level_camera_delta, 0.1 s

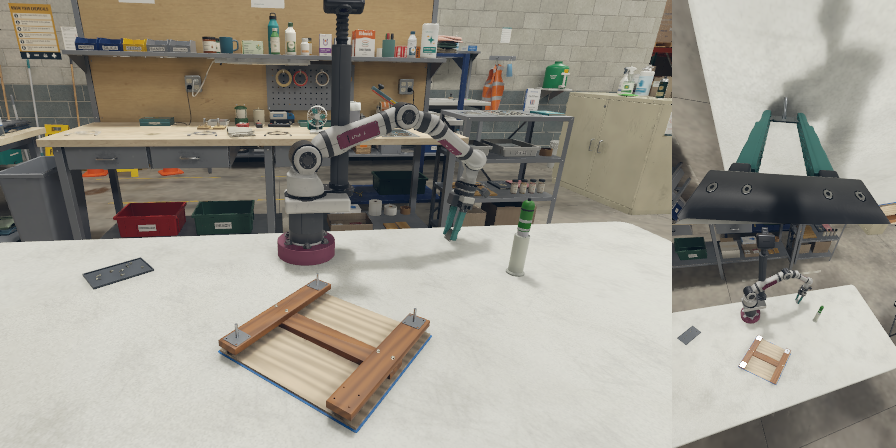R 381 498 1211, -20 98 -5, 23 0 -97, 37. Camera 1278, 1 36 93, 100 -2 0

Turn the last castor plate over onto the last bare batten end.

R499497500500500500463
